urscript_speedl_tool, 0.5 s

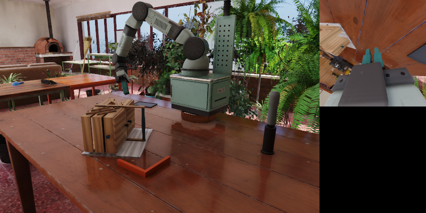R -203 280 1340, 23 81 -53, 14 51 85, 12. Camera 1165, 0 27 96, 100 1 0

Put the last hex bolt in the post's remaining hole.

speedl(in_tool([-0.017, 0.141, -0.021, -0.25, 0.06, 0.66]), a=5)
rq_move(222)
